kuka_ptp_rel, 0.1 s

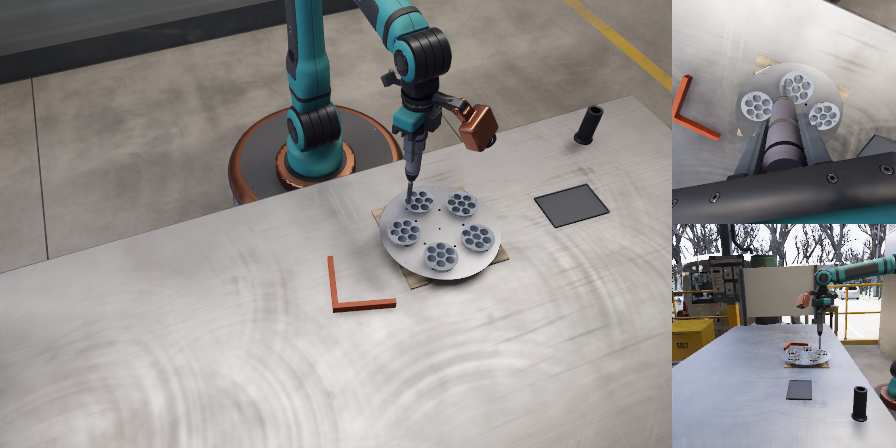R joints -27 -9 108 1 79 -27, 515 237 212, 3 4 -100, -81 59 0, 32. Base. Camera 1384 87 1046, -63 -1 -78, -2 100 0

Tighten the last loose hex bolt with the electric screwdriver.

PTP_REL {A1 0.04, A2 -0.01, A3 0.05, A4 0.00, A5 -0.04, A6 -0.04}
GRIP(0.6)
